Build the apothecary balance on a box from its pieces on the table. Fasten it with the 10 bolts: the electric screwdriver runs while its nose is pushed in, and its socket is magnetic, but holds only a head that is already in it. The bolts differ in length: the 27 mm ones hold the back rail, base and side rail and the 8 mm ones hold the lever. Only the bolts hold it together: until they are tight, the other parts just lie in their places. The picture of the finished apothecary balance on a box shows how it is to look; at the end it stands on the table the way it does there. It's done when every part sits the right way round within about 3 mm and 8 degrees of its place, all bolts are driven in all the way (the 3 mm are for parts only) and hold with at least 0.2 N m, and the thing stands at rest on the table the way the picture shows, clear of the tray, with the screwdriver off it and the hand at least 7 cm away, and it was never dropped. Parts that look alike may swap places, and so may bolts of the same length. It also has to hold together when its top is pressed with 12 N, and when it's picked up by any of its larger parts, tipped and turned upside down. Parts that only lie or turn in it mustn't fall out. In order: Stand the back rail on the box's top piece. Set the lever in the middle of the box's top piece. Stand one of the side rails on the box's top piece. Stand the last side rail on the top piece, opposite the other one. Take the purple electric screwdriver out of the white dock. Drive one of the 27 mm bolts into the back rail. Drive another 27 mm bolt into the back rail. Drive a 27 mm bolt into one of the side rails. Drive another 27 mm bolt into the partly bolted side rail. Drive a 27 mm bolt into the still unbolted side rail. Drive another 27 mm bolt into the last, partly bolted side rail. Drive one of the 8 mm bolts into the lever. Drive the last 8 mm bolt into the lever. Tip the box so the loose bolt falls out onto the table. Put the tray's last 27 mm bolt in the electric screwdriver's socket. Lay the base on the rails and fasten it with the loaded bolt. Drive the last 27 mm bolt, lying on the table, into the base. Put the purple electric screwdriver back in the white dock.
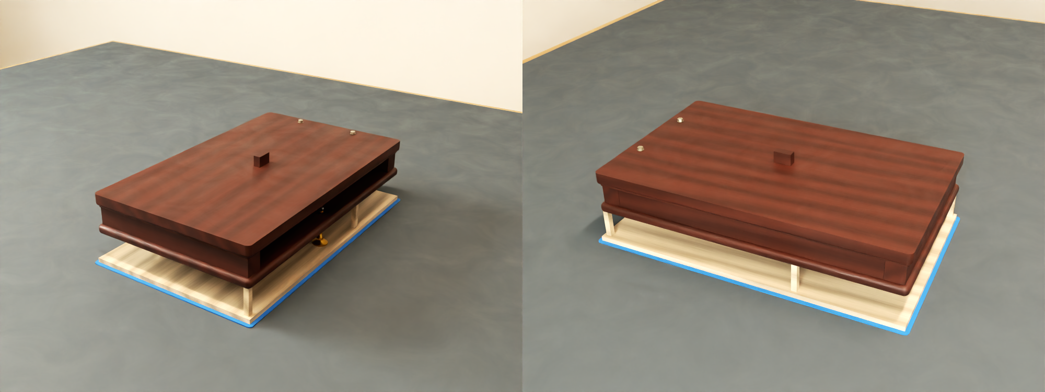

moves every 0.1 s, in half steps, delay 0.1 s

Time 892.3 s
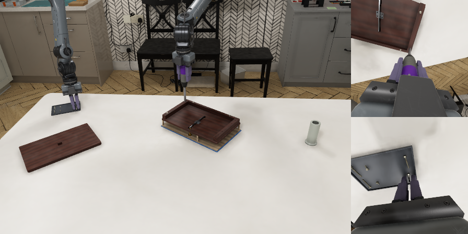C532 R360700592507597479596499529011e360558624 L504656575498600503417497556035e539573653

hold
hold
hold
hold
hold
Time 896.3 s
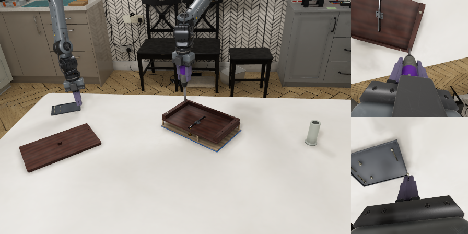C532 R368693590511598484597493521001e356553627 L503656575499600502418498556035e539573652

R586486473519524484500
R587484475519524484500
R588484477519522484500
R585486480519522484500
R585490480517524483500
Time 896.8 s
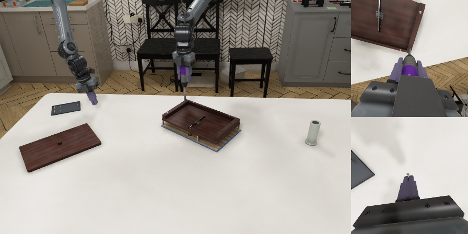C532 R391689584523597498597477497001e360557625 L503656575499600502417498556035e539572652

R584490478517524483500
R586488477519522484500
R586486477519522484500
R586486477519524484500
R585484480519524484500
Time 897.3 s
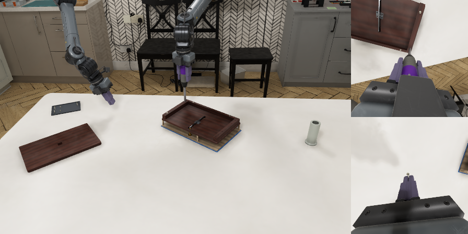C532 R415686578539592507589465471001e370566621 L504656575498600502417497556035e539572653

R584484478517522483500
R583484476518522485500
R587484475519524484500
R586484473519524484500
R583484472518522485500
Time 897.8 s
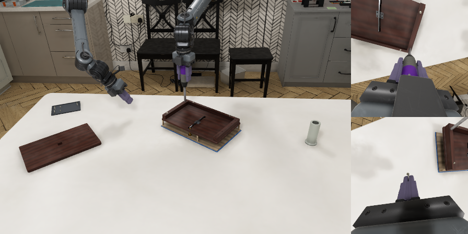C532 R439682572555583512573459445001e383573616 L503656575499600502417498556035e540572652

R584484474518522485500
R587482475519524482500
R587480475517522483500
R576484479516520487500 L500508500
R559490481513518490500
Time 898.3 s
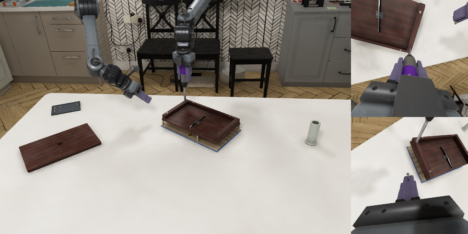C532 R464677565570570512552461424001e398578609 L504656575499600502417498556035e539572653

R539494485510512492500 L500510500
R525494488504508494500
R511496496501504497500
hold
hold
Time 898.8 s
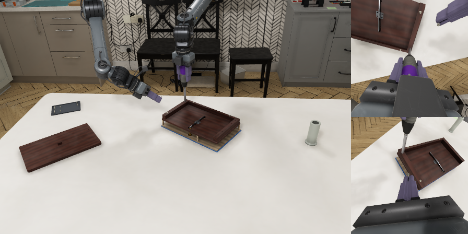C532 R474675561576565509541464416001e404579606 L503656575499600502418498557035e539573652

hold
hold
R499500498 L501508502
hold
L500510500
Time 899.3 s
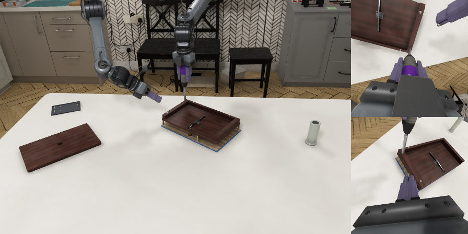C532 R474675561576565509541464416001e404579606 L503656575499600502417498556035e539572652

hold
hold
hold
hold
hold
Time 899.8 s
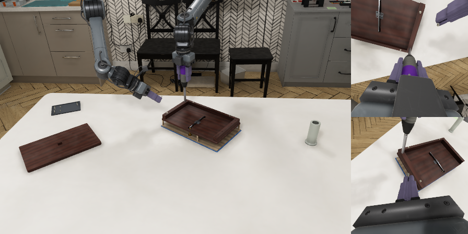C532 R474675561576565509541464416001e404579606 L504656575499600503417497556035e539572652

hold
hold
hold
hold
hold
